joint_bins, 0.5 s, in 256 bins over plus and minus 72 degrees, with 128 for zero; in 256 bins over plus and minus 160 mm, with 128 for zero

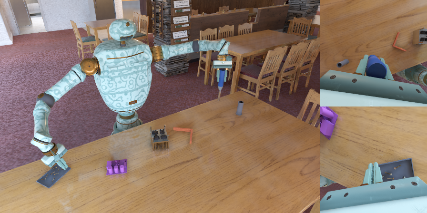R joints 33 66 -31 70 116 -97 -8, 432 -527 66, 2 26 -97, 47 -86 -22, 3. L joints 121 80 -100 91 133 -104 11, 484 486 340, 28 -17 -95, -53 -85 -1, 32. Torso joints 320. Base. Camera 1409 -492 930, -74 42 -52, 50 86 -2

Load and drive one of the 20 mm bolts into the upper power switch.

118 131 127 149 145 148 180 0 124 118 130 152 125 136 144 0 131 128 128 128
